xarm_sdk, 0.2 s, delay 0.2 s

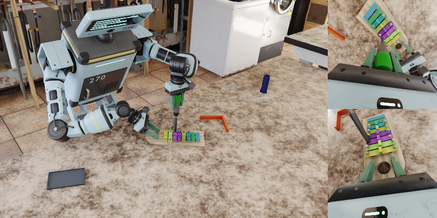R 527 40 27, 51 58 -63, 76 -65 0, 48. L 559 130 177, -1 0 -100, -12 -99 0, 38. Base. Camera 1486 -697 915, -66 54 -53, 62 79 3
right.set_servo_cartesian([527.4, 40.0, 27.0, 179.9, -50.8, 49.1])
right.set_gripper_position(368)
left.set_servo_cartesian([559.2, 130.5, 177.1, -180.0, 0.4, -6.7])
left.set_gripper_position(290)
base.move(0.0, 0.0, 0.0)

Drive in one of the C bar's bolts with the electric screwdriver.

right.set_servo_cartesian([527.8, 39.8, 22.1, 179.9, -50.1, 49.0])
left.set_servo_cartesian([554.1, 125.3, 193.4, -180.2, 0.3, -6.7])
left.set_gripper_position(213)
base.move(0.0, 0.1, 0.0)
